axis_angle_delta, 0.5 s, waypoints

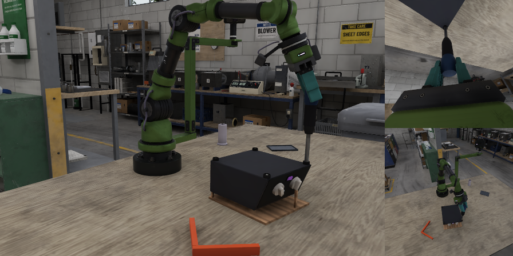R 518 37 291, 34 20 -92, -54 84 -2, 34. Camera 821 -805 378, -62 76 -20, 77 64 0

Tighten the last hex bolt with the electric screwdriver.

position: 0.0 0.0 -0.5; rotation: 0.20 0.95 -0.23 0.1; gripper: 0.1
